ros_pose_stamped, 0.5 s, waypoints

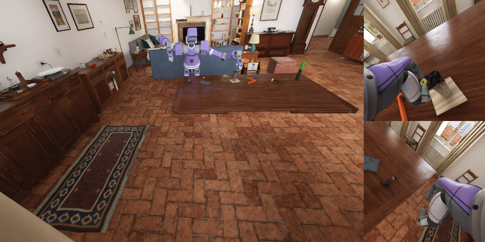R 470 -258 1020, 0 0 -100, 97 26 0, 17, tips 17 25 106, 17 69 107, 6 44 74, -10 40 66. L 542 598 892, 3 -4 -100, -97 -22 -2, 9, tips 17 -30 106, 18 -65 108, 7 -44 69, -10 -41 61. Base. Camera 2538 22 1571, -80 -8 -59, -6 100 -5
right_pose: {position: {x: 0.4698, y: -0.2578, z: 1.0196}, orientation: {x: 0.610, y: 0.793, z: 0.001, w: 0.001}}
right_gripper: {position: 0.0169}
right_thumb: {thumb_x: 0.0172, thumb_y: 0.0245, thumb_z: 0.1059}
right_index: {index_x: 0.0171, index_y: 0.0694, index_z: 0.1074}
right_middle: {middle_x: 0.0062, middle_y: 0.0435, middle_z: 0.0744}
right_ring: {ring_x: -0.0100, ring_y: 0.0403, ring_z: 0.0659}
left_pose: {position: {x: 0.5416, y: 0.5976, z: 0.8921}, orientation: {x: 0.782, y: -0.623, z: 0.021, w: 0.006}}
left_gripper: {position: 0.0088}
left_thumb: {thumb_x: 0.0172, thumb_y: -0.0303, thumb_z: 0.1062}
left_index: {index_x: 0.0176, index_y: -0.0645, index_z: 0.1075}
left_middle: {middle_x: 0.0066, middle_y: -0.0436, middle_z: 0.0692}
left_ring: {ring_x: -0.0098, ring_y: -0.0411, ring_z: 0.0613}
base: {forward: 0.0000, left: 0.0000, turn_left: 0.000}

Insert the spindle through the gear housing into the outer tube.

right_pose: {position: {x: 0.4695, y: -0.2574, z: 1.0199}, orientation: {x: 0.610, y: 0.793, z: 0.001, w: 0.003}}
right_gripper: {position: 0.0166}
right_thumb: {thumb_x: 0.0172, thumb_y: 0.0244, thumb_z: 0.1067}
right_index: {index_x: 0.0168, index_y: 0.0697, index_z: 0.1073}
right_middle: {middle_x: 0.0062, middle_y: 0.0435, middle_z: 0.0745}
right_ring: {ring_x: -0.0100, ring_y: 0.0406, ring_z: 0.0649}
left_gripper: {position: 0.0155}
left_thumb: {thumb_x: 0.0172, thumb_y: -0.0254, thumb_z: 0.1062}
left_index: {index_x: 0.0167, index_y: -0.0682, index_z: 0.1075}
left_middle: {middle_x: 0.0066, middle_y: -0.0436, middle_z: 0.0734}
left_ring: {ring_x: -0.0098, ring_y: -0.0401, ring_z: 0.0643}
base: {forward: 0.0001, left: 0.0002, turn_left: 0.000}
